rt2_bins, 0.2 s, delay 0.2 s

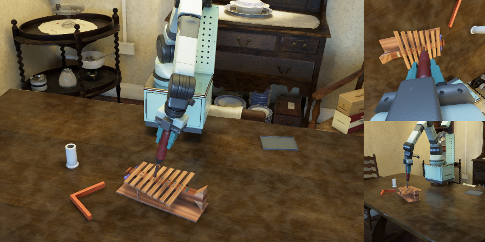R 451 51 233, -5 -23 -97, -24 -94 23, 32. Camera 1684 339 1072, -84 -16 -51, -21 98 4

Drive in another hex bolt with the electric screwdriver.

0 126 121 128 137 125 128 255
